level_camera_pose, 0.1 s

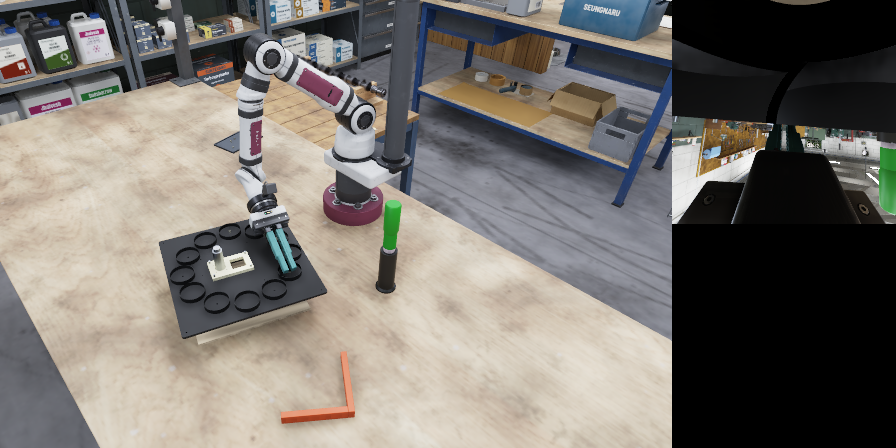R -99 709 771, 40 43 -80, 89 -1 45, 6. Camera 810, 0 61 79, 100 -1 0
R475677443540543420589499545006

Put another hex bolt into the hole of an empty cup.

R475677443541543420589499545012
